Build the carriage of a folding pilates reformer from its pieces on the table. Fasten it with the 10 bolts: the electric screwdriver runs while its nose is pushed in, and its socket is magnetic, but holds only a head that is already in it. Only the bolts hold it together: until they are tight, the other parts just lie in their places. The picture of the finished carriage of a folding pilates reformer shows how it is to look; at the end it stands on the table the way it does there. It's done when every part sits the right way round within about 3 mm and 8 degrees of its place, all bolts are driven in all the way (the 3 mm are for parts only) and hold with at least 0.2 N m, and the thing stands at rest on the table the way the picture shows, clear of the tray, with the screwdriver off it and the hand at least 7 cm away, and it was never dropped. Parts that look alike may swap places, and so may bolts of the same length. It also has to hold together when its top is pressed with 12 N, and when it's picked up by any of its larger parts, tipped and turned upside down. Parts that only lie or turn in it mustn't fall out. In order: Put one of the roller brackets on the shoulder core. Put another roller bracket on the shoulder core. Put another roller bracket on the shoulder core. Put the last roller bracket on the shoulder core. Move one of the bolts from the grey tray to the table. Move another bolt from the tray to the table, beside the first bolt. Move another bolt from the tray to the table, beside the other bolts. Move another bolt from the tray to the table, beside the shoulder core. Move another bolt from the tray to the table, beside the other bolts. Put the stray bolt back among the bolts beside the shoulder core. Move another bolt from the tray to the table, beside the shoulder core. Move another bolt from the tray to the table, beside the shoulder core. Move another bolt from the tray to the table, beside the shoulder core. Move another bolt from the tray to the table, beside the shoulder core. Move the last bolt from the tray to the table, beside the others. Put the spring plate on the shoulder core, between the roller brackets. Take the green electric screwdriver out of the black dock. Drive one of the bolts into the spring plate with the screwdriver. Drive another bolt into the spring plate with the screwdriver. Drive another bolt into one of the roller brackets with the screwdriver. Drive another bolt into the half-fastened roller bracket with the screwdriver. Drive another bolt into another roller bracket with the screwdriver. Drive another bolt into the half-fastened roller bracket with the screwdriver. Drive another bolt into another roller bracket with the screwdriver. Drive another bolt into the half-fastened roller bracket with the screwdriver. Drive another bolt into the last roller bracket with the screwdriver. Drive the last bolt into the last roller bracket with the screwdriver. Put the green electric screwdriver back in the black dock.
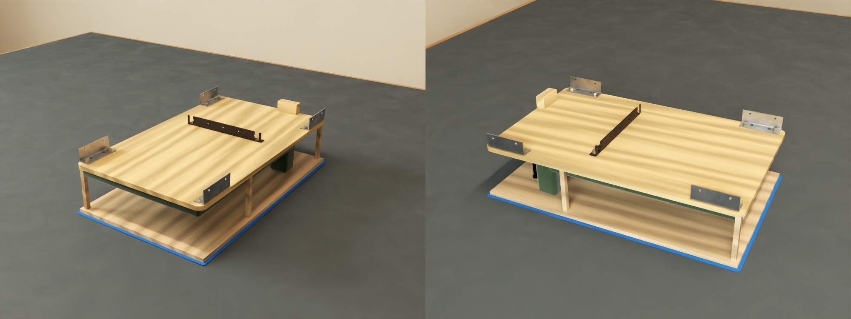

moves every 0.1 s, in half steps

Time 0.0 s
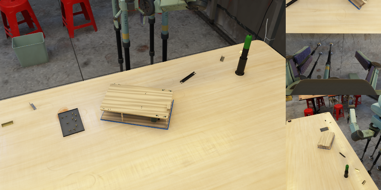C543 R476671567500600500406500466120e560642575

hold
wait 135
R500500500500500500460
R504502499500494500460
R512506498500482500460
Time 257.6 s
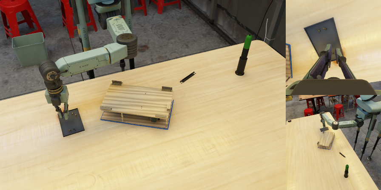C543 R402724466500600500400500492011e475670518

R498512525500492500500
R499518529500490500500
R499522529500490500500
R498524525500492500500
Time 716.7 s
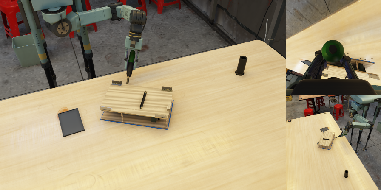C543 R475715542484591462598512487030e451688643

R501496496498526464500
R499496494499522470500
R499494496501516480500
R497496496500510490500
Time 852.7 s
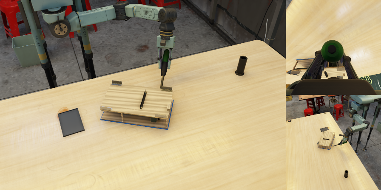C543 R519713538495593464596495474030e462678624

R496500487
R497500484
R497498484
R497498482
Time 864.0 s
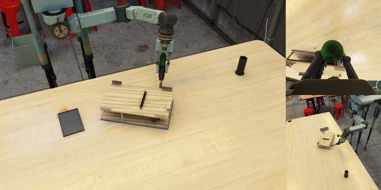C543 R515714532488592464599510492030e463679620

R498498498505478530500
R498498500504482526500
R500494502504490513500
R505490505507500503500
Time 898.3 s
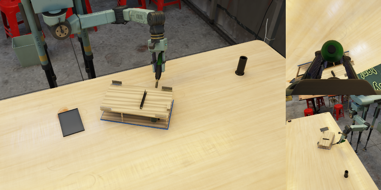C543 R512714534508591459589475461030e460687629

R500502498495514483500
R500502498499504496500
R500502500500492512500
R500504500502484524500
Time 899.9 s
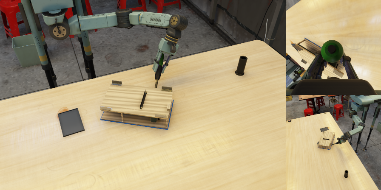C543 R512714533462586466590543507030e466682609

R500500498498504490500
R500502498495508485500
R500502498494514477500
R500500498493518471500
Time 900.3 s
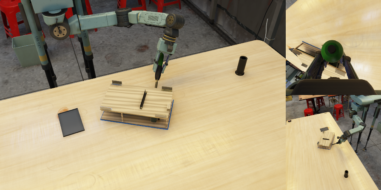C543 R511714533470589466595531499030e466683612

R500500498493520469500
R502502498493522469500
R502500498495520472500
R500498500498516476500
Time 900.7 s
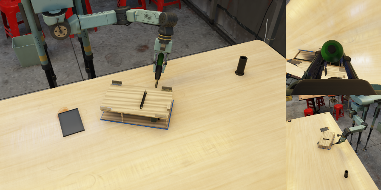C543 R511714533484592466598511484030e464683618

R502494502501512482500
R505486503506510485500
R509476505512508488500
R509470503518508487500
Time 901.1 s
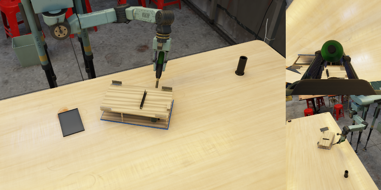C543 R513711533492595471597502478030e464680619

R510468498520508486500
R509472494518506487500
R508478497512504490500
R504484497507504495500
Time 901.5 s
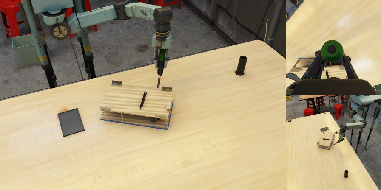C543 R514706533498598483596497474030e464672613

hold
hold
hold
hold
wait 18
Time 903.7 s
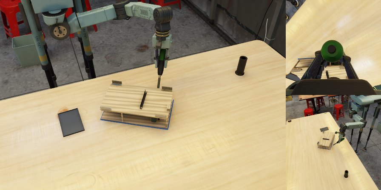C543 R514706533498599483596497473030e464671613

hold
hold
hold
hold
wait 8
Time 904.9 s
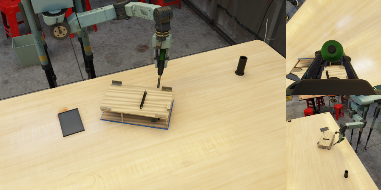C543 R514706533498599483596497473030e464671613

hold
hold
hold
hold
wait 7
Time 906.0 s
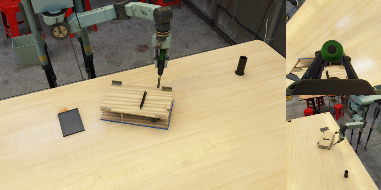C543 R514706533498599483596497473030e464671613

hold
R500496500
R500492500
R502484498502504498500
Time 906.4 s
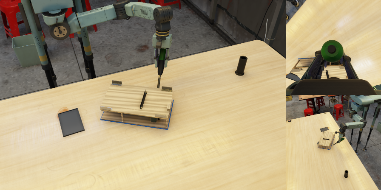C543 R514705533498599484596497473030e464671613

R503472495501508494500
R507450493500518490500
R511428492499530484500
R516408485502542477500
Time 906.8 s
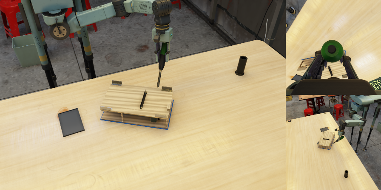C543 R516694531504599484590489457030e464666610

R516404477505548471500
R514412461507552470500
R511426443507554470500
R507450424509550472500
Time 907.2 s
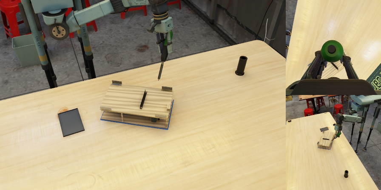C543 R519677522518597484564476427030e462655602

R500466407509550472500
R492476396511548472500
R488480391513546471500
R483486389514544473500
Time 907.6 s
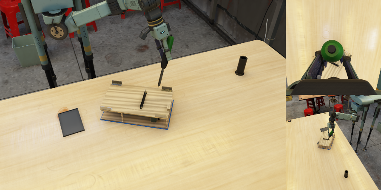C543 R518672500532594485531475408030e461651586

R479492388516544475500
R474494385518544475500
R472494381518544473500
R470492383518542475500
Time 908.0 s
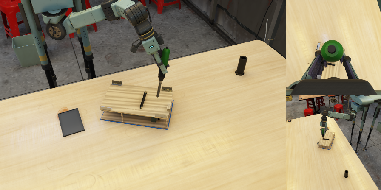C543 R513671477544589485497485401030e457648567

R471492387520540474500
R474496405519534479500
R477504425515526481500
R485510450510518488500
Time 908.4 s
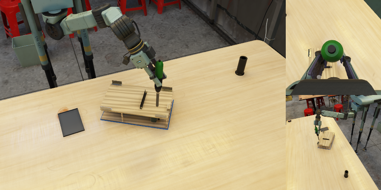C543 R507671458552584486474500404030e448648549

R491516469505512493500
R496516489
R498514498
R498508500
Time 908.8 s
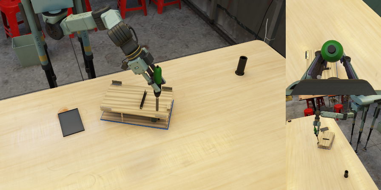C543 R506674456553583485470502405030e448650547

R496506501
hold
hold
hold
hold
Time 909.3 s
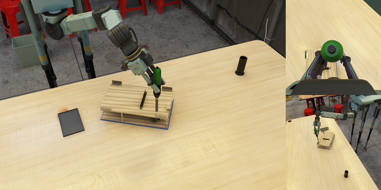C543 R506675456553583485470502405030e448650548

hold
hold
hold
hold
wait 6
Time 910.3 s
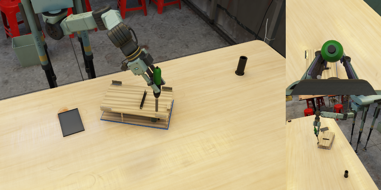C543 R506675456553583485470502405030e448650548

R500500502
R501502504
R499506504
R499508504
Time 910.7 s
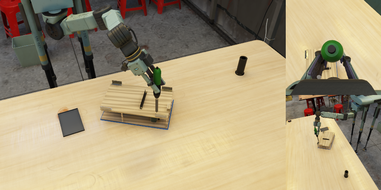C543 R506676456553583485470502405030e449650549

R499510504
R499510504
R498510502
R498508500
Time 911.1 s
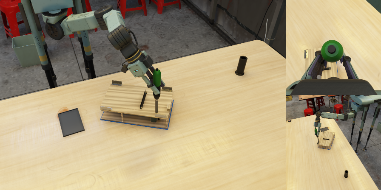C543 R506678457553583485470501404030e450651550

R498506498
hold
R500502500
hold
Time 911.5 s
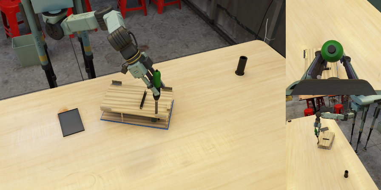C543 R506679457553583485470502405030e450651550

hold
R498498500
R498498500500500498500
hold
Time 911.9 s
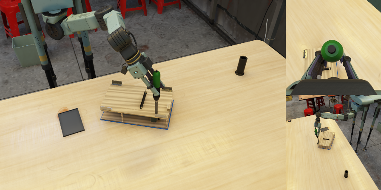C543 R506680457554583485470502405030e451652551

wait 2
R500498500
hold
R500500498
R500502498
R500504500
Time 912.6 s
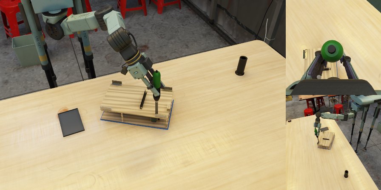C543 R506680456554583485470502405030e451652550

R502504502
R502504502
R500504500
R498504500
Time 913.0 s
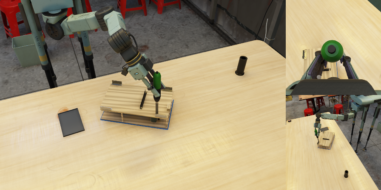C543 R506681456554583485470502404030e451652551

R500498500
hold
hold
hold
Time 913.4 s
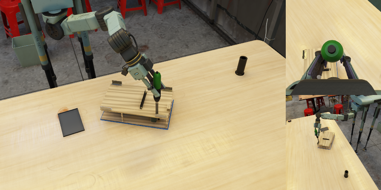C543 R506681456554583485470502405030e451652551

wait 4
R498498500
R498498498
R498500498
hold
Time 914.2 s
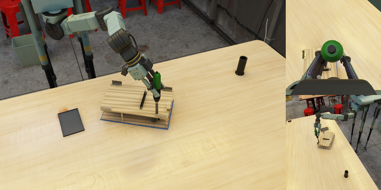C543 R506681456554583485470502405030e451652550

hold
hold
R500500500
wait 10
R498502500
R498504498
R500506500
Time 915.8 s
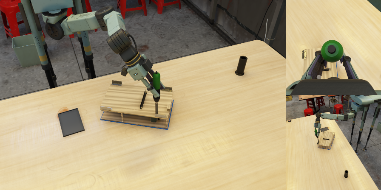C543 R506681456554582485470502404030e451652551

R500508500
R502510500
R502510500
R502510500
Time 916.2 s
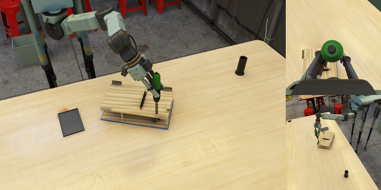C543 R506682456554583485470502404030e451653551

R500510500
hold
hold
hold
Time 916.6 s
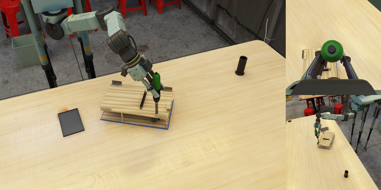C543 R506682456554582484470502404030e451653551

hold
R502508500
hold
hold
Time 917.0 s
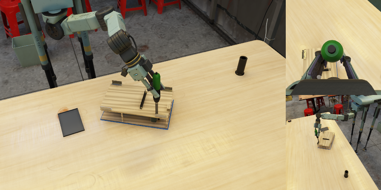C543 R506682456554583484470501404030e451653551

R502510498
hold
R502510498
hold
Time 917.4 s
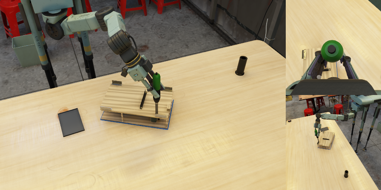C543 R506682456554583485471502404030e451653551

R500510500
hold
R500510498
hold
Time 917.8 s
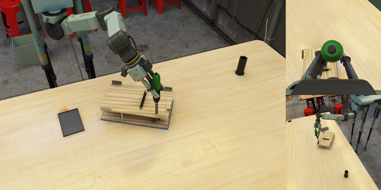C543 R506682456554582485470502404030e451653551

hold
R502510500
hold
hold
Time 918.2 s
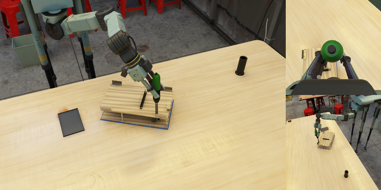C543 R506683456554582485470502404030e451653551

hold
hold
hold
hold
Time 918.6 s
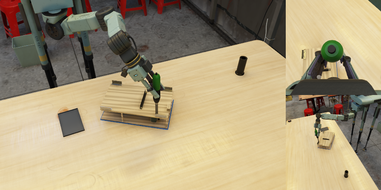C543 R506683456554583485470502404030e451653551

R502510498
hold
hold
hold
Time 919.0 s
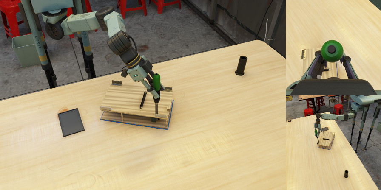C543 R506683456554583485471502404030e451653551

hold
R502510500
hold
hold
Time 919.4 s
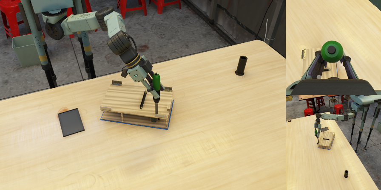C543 R506683456554583485471502404030e451653551

hold
hold
hold
hold
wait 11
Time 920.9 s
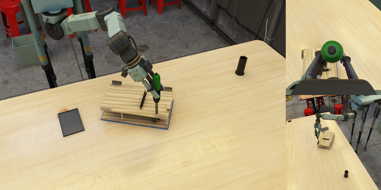C543 R506683456554583485470502404030e451653551

R502508498
R500506500
R500500500
R500492500
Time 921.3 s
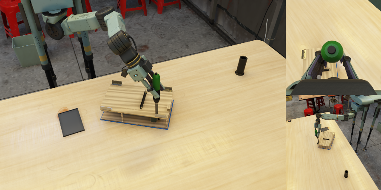C543 R506682456554582485470502404030e451653551

R500480498
R498468500
R498454511496496503500
R500456526495492505500
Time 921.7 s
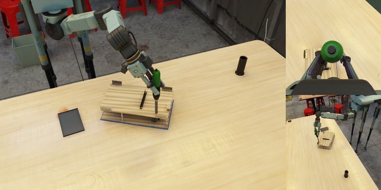C543 R505677457553583485471501404030e450650550

R508466549490486510500
R510476569484480513500
R514490595479474518500
R516500609476468524500
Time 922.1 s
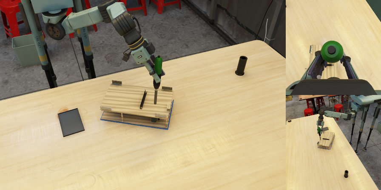C543 R507672470548586482485488402030e455648564

R516506619476464526500
R512508620476464528500
R507508614478464528500
R505510611479462530500
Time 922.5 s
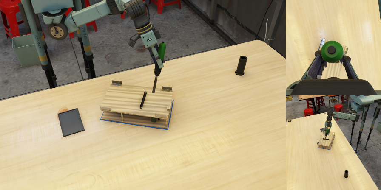C543 R510674494537590478513471405030e461650588

R498514608481462530500e508530596
R492518611483460529500
R490522611483460529500
R488524611485462529500
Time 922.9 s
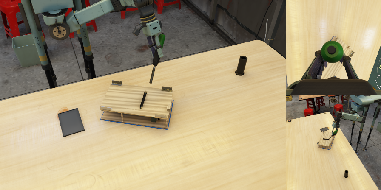C543 R509677517525593474545464418030e461656609

R484528606485462531500
R478534597487460533500
R476548583488458535500
R473562569490458534500
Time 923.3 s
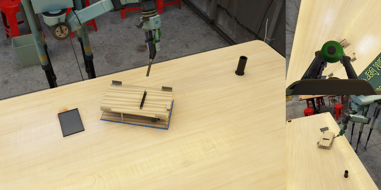C543 R505684537513594470573470438030e458664627

R470582560490458534500
R466592552492460534500
R469586544493466532500
R471576535496472527500
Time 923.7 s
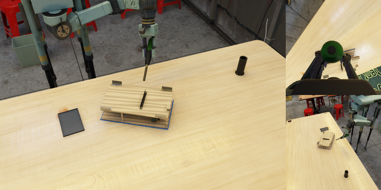C543 R499702548500594465592486463030e453677640

R478556524497482517500
R484540513498488511500
R493522505
R498512500
